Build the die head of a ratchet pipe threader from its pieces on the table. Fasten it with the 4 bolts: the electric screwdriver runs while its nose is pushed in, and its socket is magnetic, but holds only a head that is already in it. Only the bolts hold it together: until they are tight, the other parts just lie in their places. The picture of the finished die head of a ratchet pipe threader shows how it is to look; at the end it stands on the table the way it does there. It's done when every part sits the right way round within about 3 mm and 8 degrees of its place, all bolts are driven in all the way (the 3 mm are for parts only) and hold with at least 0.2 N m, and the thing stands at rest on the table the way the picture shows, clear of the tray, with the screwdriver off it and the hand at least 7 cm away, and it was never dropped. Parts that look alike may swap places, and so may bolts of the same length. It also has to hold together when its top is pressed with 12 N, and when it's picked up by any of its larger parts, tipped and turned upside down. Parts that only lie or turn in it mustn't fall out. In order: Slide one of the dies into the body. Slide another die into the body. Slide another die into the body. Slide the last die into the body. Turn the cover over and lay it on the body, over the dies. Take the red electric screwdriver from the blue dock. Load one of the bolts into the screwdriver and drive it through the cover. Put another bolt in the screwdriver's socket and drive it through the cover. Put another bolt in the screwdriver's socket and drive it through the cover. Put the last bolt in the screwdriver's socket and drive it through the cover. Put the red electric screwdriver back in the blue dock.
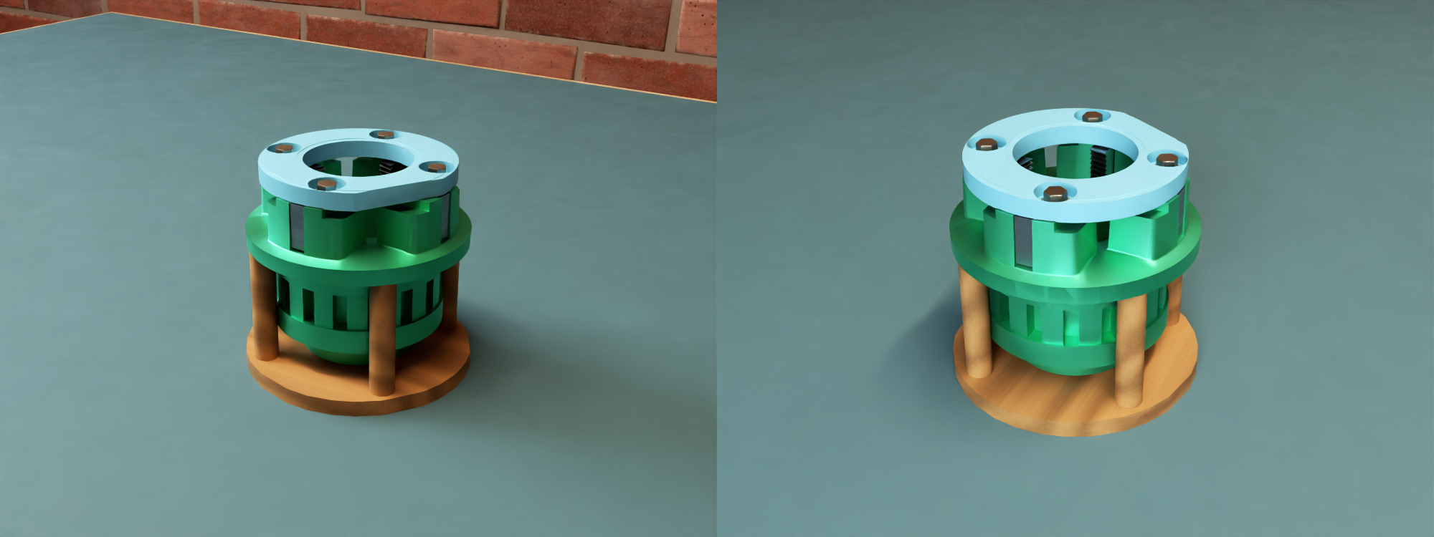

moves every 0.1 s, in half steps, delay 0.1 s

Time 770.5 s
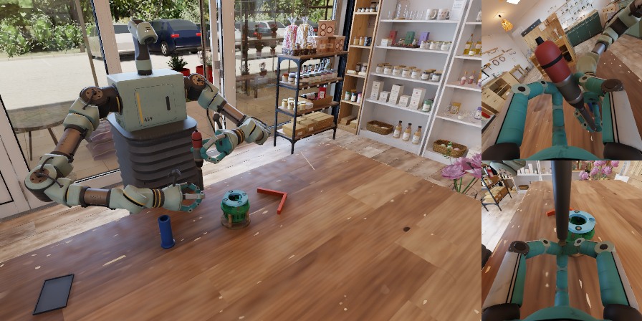C527 R465645461582530550532547418000t500492633i507505633m495504632e347617441 L467601460431502428428499569020t500529647i506489639m495489639e520626566

Rt501507496 L497508503
Rt501507496 L497508503
Rt501507496 L499506501
Rt501507496 L499506501
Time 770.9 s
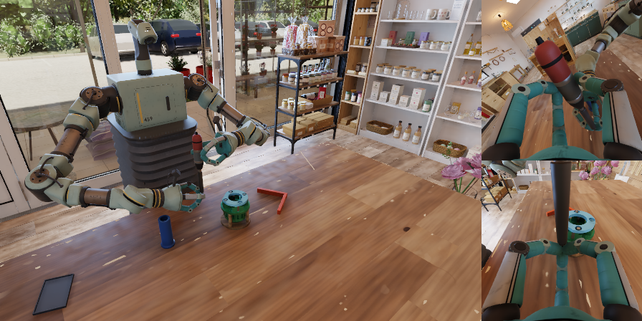C527 R465645461582530550532547418000t500492633i507505633m495504632e347617441 L466603460431502428428499569020t500529647i506489639m495489639e519628566

Rt501507496 L497506503
Rt501507496 L497508503i488518488
Rt501506496 L497508503
Rt501506496 L499508504
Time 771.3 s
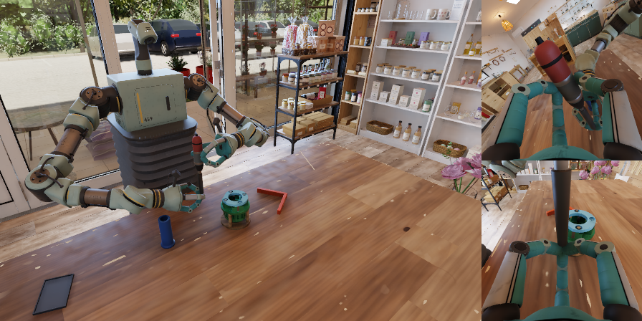C527 R465645461582530550532548418000t500493633i507506633m495504632e347617441 L466604460431502428428499569020t500529647i506489639m496489639e518629567

Rt501506496
Rt501506496
Rt501506496m512495490 L497500503
Rt501506496 L499494501
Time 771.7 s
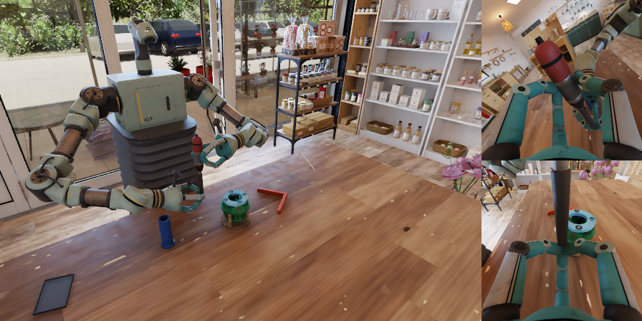C527 R465645461582530550532547418000t500492633i507506633m495504632e347617441 L466605460431502428428499569020t500529647i506489639m496489639e518629567

Rt501506496 L499490501
Rt501506496 L499488501
Rt501506496 L497490503
Rt501506496
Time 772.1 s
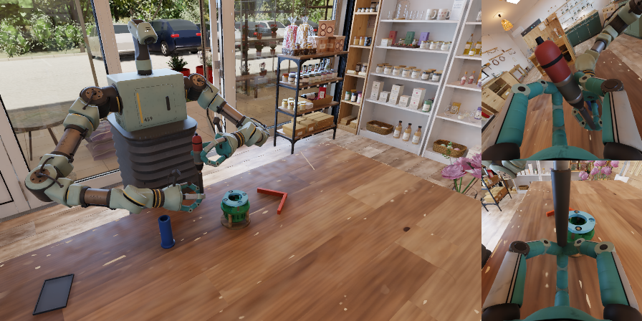C527 R465644461582529550533547418000t500492633i507506633m495504632e347617441 L466604460431502428428499569020t500529647i506489639m495489639e519628567

hold
Rt501507495m510493491
Rt501507495 L499494501
Rt501507495
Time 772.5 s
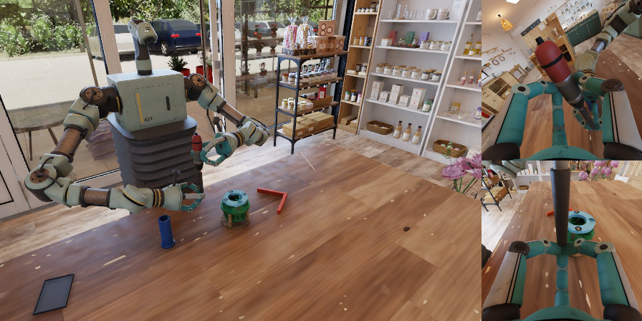C527 R465644461582530550533547418000t500492633i507505633m495504632e347617441 L466603460431502428428499569020t500529647i506489639m495489639e519628567

Rt501507495
Rt501507495
Rt501507495
Rt501507495
Rt501507495
Rt501507495m511494491
Rt501507495
Rt501507495
Rt501507495m510495491
Rt501507496
Rt501507496
Rt501507496
Rt501507495m510494491
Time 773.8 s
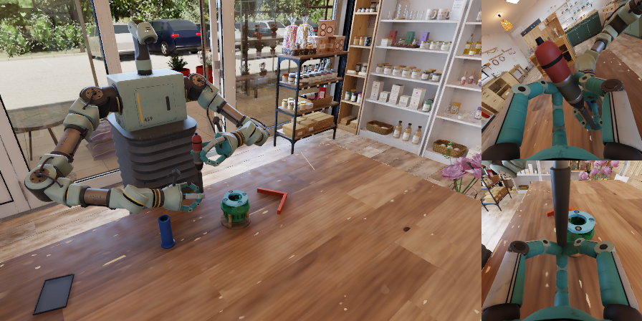C527 R465644460582530550532547418000t500492633i507505632m495503631e347617440 L466603460431502428428499569020t500529647i506489639m495489639e519628566

Rt501507495
Rt501507495
hold
Rt501507496
Rt501507496
Rt501507496
Rt501507496 Li489518488
Rt501507496
Rt501507496i486492487
Rt501507496
Rt501507496
Rt501507496 Lt500472486
Rt501507496
Rt501507496
Rt501507496
Rt501507496
Rt501507496
Rt501507496
Rt501507496
Rt501507496
Rt501507496
Rt501507496
Rt501507496
Rt501507496
Rt501507496
Rt501507496
Rt501507496
Rt501507496
Rt501507496
Rt501507496
Rt501507496 Lm510514492
Rt501507496
Rt501507496
Rt501507496
Rt501507496
Rt501507496
Rt501507496
Rt501507496 Li489519488
Rt501507496
Rt501507496
Rt501507496
Rt501507496
Rt501507496
Rt501507496
Rt501507496
Rt501507496
Rt501507496
Rt501507496
Rt501507496
Rt501507496
Rt501507496
Rt501507496i486493487
Rt501507496
Rt501507496
Rt501507496
Rt501507496
Rt501507496
Rt501507496
Rt501507496
Rt501507496 Lm510513492
Rt501507496
Rt501507496
Rt501507496
Rt501507495
Rt501504497i492496493m506497495
Rt500501500i499500500m501500500
Rt500499500i501501500m499501500
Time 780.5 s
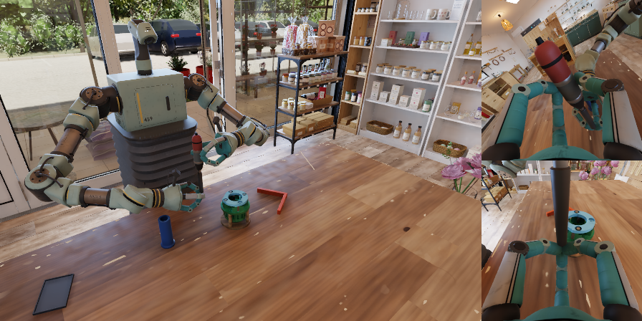C527 R465644460582530550532547418000t500492632i507505632m495503631e347617440 L466603460431502428428499569020t500529647i506489639m495489639e519628566

Rt500498500i502501500m498501500
Rm498501500
Rm498501501
Rt500496500i503501500m495503501
hold
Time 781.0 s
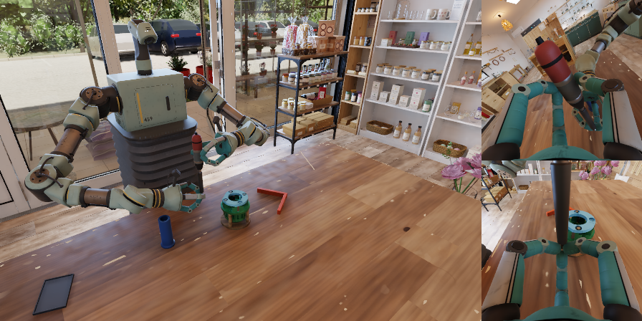C527 R465645461582530550532547418004t500490633i509506633m493505632e347617441 L466603460431502428428499569020t500529647i506489639m495489639e519628566

Rm496502500
hold
Rt500499500i501501500
Rm499500500
L497490503
L497484503
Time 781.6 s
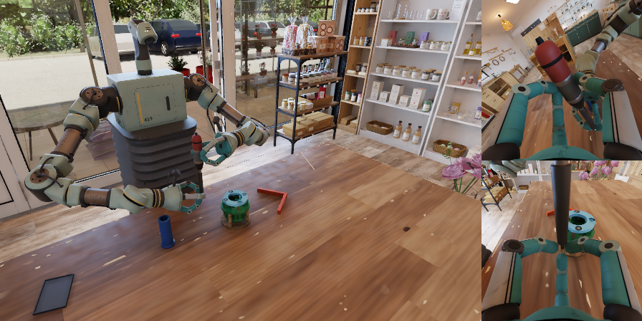C527 R465645461582530550532547418013t500485633i512507633m488507632e347617441 L466603460431502428428499569020t500529647i506489639m495489639e519628566

L500476503
L501470501
R496496501 L507466501500498500500
R491492497 L517470500500496500500
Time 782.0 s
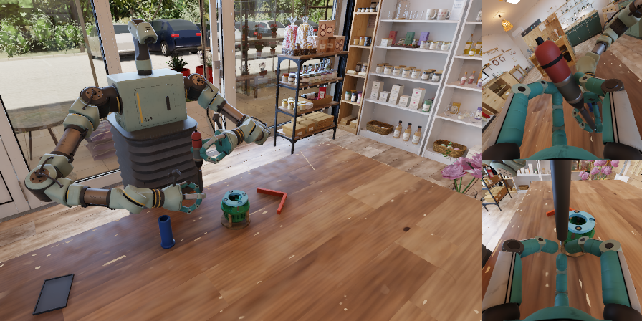C527 R465645461582530550533547418013t500485633i513508633m487507632e347617441 L466600460431502428428499569020t500529647i506489639m495489639e520626566

R486486495 L533480501500492500500
R481482490 L545494499501490501500
R479480490 L555502501501488501500
R477482489 L559510499501486501500
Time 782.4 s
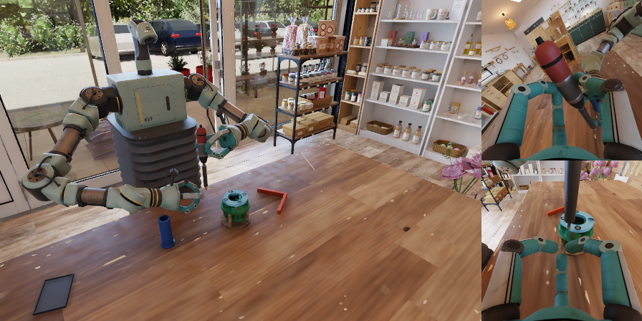C527 R463643459582530550532547418013t500485633i513508633m487507632e345616440 L472597459434502425425498566020t500529647i506489639m495489639e522623567

R482484493 L562510499500484500500
R487488496 L564512498500484500500
R491490497 L564510498500484500500
L565512499501484501500
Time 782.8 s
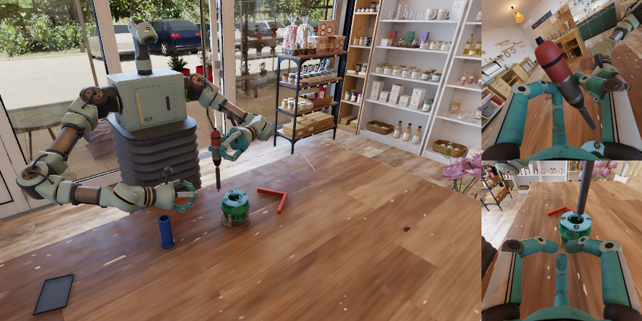C527 R459641457582530550532547418013t500485633i513508633m487507632e342614440 L483599458441502419419498559020t500529647i506489639m495489639e523624571

L562512499500486500500
L558514498500486500500
L548514497500488500500
L534518497
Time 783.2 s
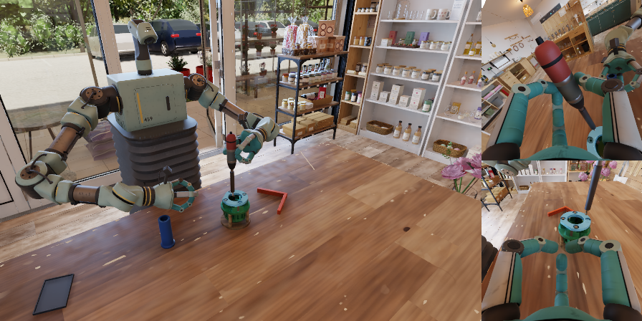C527 R459640457582530550532547418013t500485633i513508633m487507632e342614440 L495602458448502414414497552020t500529647i506489639m495489639e523624574

L520516500500496500500
L507510501
L501504501
hold
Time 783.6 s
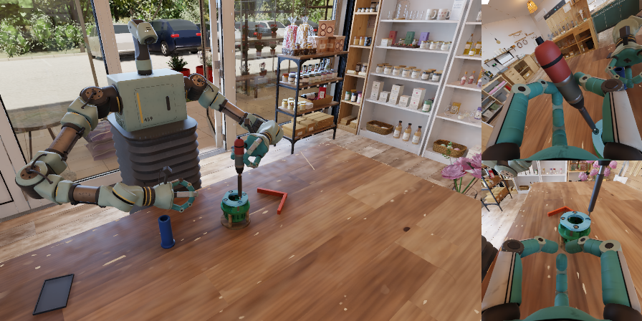C527 R459640457582530550532547418013t500485633i513508633m487507632e342614440 L501606457452503413412497548020t500529647i506489639m495489639e522626575

hold
hold
hold
hold
hold
hold
L497496503
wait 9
Li489520487
hold
hold
hold
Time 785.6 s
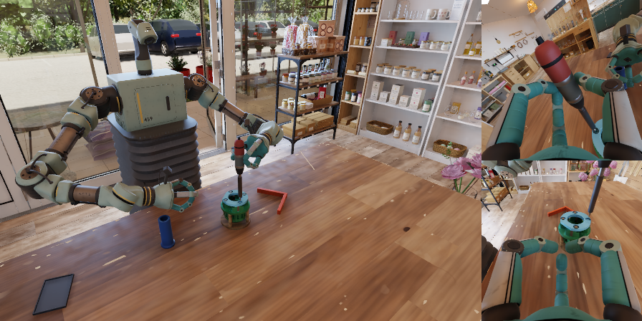C527 R459640457582530550532547418013t500485633i513508633m487507632e342614440 L501606457452503412412497548020t500529647i506489639m495489639e522626575

hold
hold
hold
hold
hold
hold
hold
hold
hold
hold
hold
hold
hold
hold
hold
hold
hold
hold
hold
hold
hold
hold
Lm510512492
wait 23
Lm509512493
hold
hold
hold
hold
hold
hold
hold
hold
hold
hold
L497498503
L497502503
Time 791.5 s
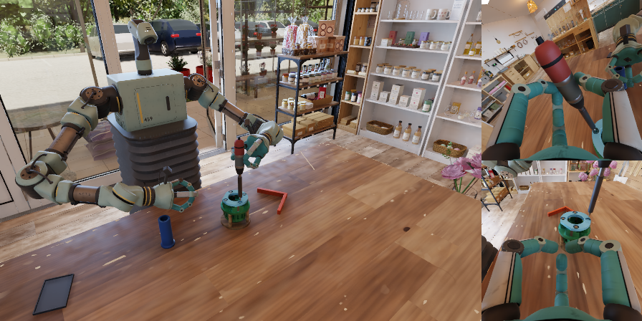C527 R459640457582530550532547418013t500485633i513508633m487507632e342614440 L501606457452503412412497548020t500529647i506489639m495489639e522626575

L497506503
L499510501
L499512501
L499512501
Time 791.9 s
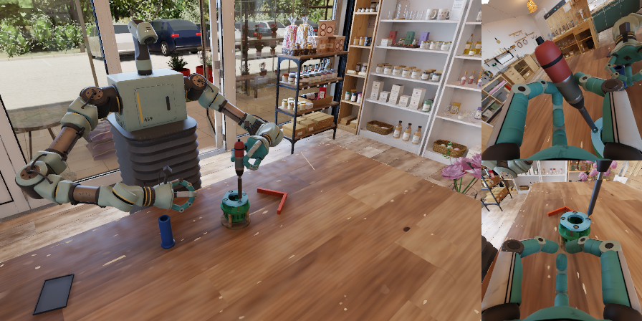C527 R459640457582530550532547418013t500485633i513508633m487507632e342614440 L501608457452503412412497548020t500529647i506489639m495489639e522627576

L497510503
L497506503
hold
hold
